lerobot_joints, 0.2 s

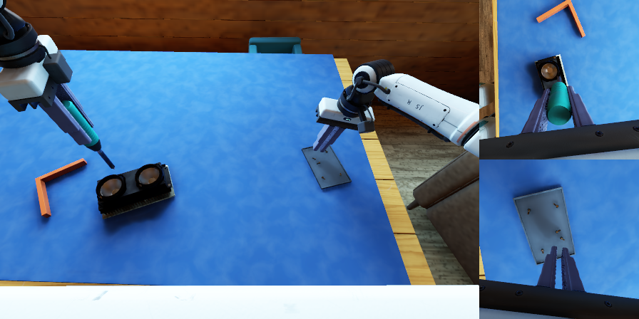R joints 62 35 -73 65 -104 75 -146, 568 -245 41, 4 14 -99, 13 98 14, 10. L joints 104 59 -104 100 -83 87 144, 462 324 236, -1 0 -100, 97 24 -1, 33. Torso joints 406. Base. Head 0 56. Camera 142 0 603, 56 0 -83, 0 -100 0
{"right_j1.pos": 62.3, "right_j2.pos": 34.8, "right_j3.pos": -73.1, "right_j4.pos": 64.5, "right_j5.pos": -104.4, "right_j6.pos": 74.9, "right_j7.pos": -145.8, "right_grip.pos": 8, "left_j1.pos": 104.2, "left_j2.pos": 59.4, "left_j3.pos": -104.2, "left_j4.pos": 100.3, "left_j5.pos": -83.4, "left_j6.pos": 87.2, "left_j7.pos": 143.5, "left_grip.pos": 26, "t1.pos": 405.9, "forward.pos": 0.0, "left.pos": 0.0, "turn_left.pos": 0.0, "pan.pos": -0.1, "tilt.pos": 56.0}

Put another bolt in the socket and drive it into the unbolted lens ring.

{"right_j1.pos": 65.5, "right_j2.pos": 30.5, "right_j3.pos": -76.4, "right_j4.pos": 55.9, "right_j5.pos": -106.5, "right_j6.pos": 77.8, "right_j7.pos": -157.8, "right_grip.pos": 8, "left_j1.pos": 104.3, "left_j2.pos": 59.6, "left_j3.pos": -104.1, "left_j4.pos": 100.7, "left_j5.pos": -83.5, "left_j6.pos": 87.1, "left_j7.pos": 143.6, "left_grip.pos": 0, "t1.pos": 406.1, "forward.pos": 0.0, "left.pos": 0.1, "turn_left.pos": 0.0, "pan.pos": -0.1, "tilt.pos": 55.9}
